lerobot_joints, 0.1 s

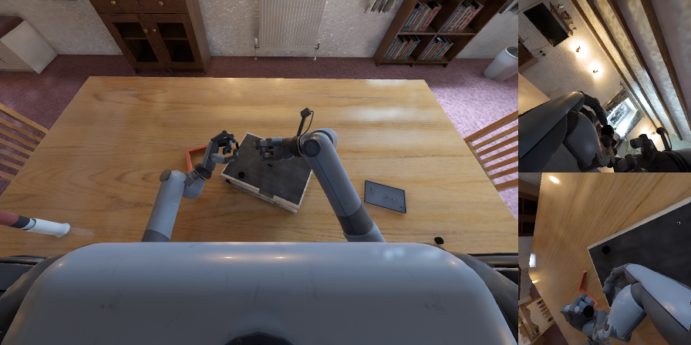R joints 0 17 -22 123 54 -73 113, 466 18 166, 0 100 0, 34 0 -94, 18, tips 17 22 108, 26 70 109, 6 44 75, -13 41 66. L joints -17 12 -5 108 125 -43 -30, 474 73 166, 17 -98 11, -92 -20 -33, 9, tips 17 -27 107, 25 -61 109, 6 -44 71, -13 -41 63. Torso joints 674. Base. Head 0 62. Camera 114 -1 649, 47 0 -88, 0 -100 0
{"right_j1.pos": -0.5, "right_j2.pos": 16.9, "right_j3.pos": -22.4, "right_j4.pos": 122.7, "right_j5.pos": 54.3, "right_j6.pos": -73.2, "right_j7.pos": 113.4, "right_grip.pos": 19, "right_thumb_x.pos": 17.1, "right_thumb_y.pos": 22.4, "right_thumb_z.pos": 107.7, "right_index_x.pos": 26.1, "right_index_y.pos": 70.0, "right_index_z.pos": 109.1, "right_middle_x.pos": 5.6, "right_middle_y.pos": 43.6, "right_middle_z.pos": 74.7, "right_ring_x.pos": -13.2, "right_ring_y.pos": 40.7, "right_ring_z.pos": 66.3, "left_j1.pos": -16.6, "left_j2.pos": 11.9, "left_j3.pos": -4.7, "left_j4.pos": 107.5, "left_j5.pos": 125.4, "left_j6.pos": -43.0, "left_j7.pos": -30.0, "left_grip.pos": 9, "left_thumb_x.pos": 17.0, "left_thumb_y.pos": -27.1, "left_thumb_z.pos": 107.4, "left_index_x.pos": 25.2, "left_index_y.pos": -61.1, "left_index_z.pos": 108.7, "left_middle_x.pos": 5.6, "left_middle_y.pos": -44.1, "left_middle_z.pos": 70.6, "left_ring_x.pos": -13.2, "left_ring_y.pos": -40.8, "left_ring_z.pos": 63.5, "t1.pos": 674.0, "forward.pos": 0.0, "left.pos": 0.0, "turn_left.pos": 0.0, "pan.pos": 0.0, "tilt.pos": 62.2}

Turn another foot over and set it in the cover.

{"right_j1.pos": -0.8, "right_j2.pos": 17.6, "right_j3.pos": -21.2, "right_j4.pos": 122.9, "right_j5.pos": 55.7, "right_j6.pos": -73.6, "right_j7.pos": 112.6, "right_grip.pos": 19, "right_thumb_x.pos": 17.2, "right_thumb_y.pos": 22.4, "right_thumb_z.pos": 107.7, "right_index_x.pos": 26.3, "right_index_y.pos": 69.7, "right_index_z.pos": 109.0, "right_middle_x.pos": 5.6, "right_middle_y.pos": 43.7, "right_middle_z.pos": 74.0, "right_ring_x.pos": -13.2, "right_ring_y.pos": 40.8, "right_ring_z.pos": 65.5, "left_j1.pos": -16.6, "left_j2.pos": 11.9, "left_j3.pos": -4.7, "left_j4.pos": 107.5, "left_j5.pos": 125.4, "left_j6.pos": -43.0, "left_j7.pos": -30.0, "left_grip.pos": 8, "left_thumb_x.pos": 17.1, "left_thumb_y.pos": -27.5, "left_thumb_z.pos": 107.5, "left_index_x.pos": 25.3, "left_index_y.pos": -59.3, "left_index_z.pos": 107.9, "left_middle_x.pos": 5.6, "left_middle_y.pos": -44.1, "left_middle_z.pos": 71.4, "left_ring_x.pos": -13.2, "left_ring_y.pos": -40.8, "left_ring_z.pos": 63.4, "t1.pos": 674.0, "forward.pos": 0.1, "left.pos": 0.0, "turn_left.pos": 0.0, "pan.pos": 0.0, "tilt.pos": 62.2}
